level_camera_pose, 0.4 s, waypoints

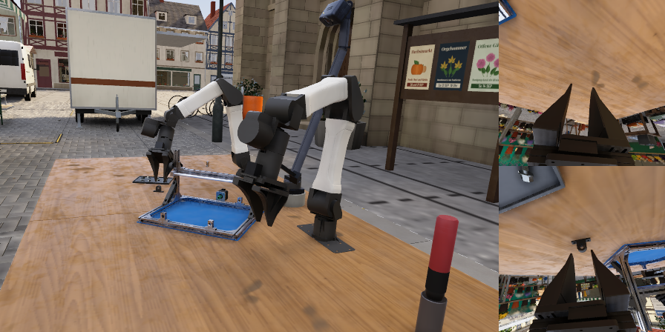R -321 363 1363, -7 81 -58, 99 0 -12, 31. L 51 292 790, -24 94 -24, 68 -1 -73, 34. Camera 408, 1 21 98, 100 -5 0
R420591591493581442599500488031 L513573448476594476568499427034

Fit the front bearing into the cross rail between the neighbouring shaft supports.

R419597587493581442599500488031
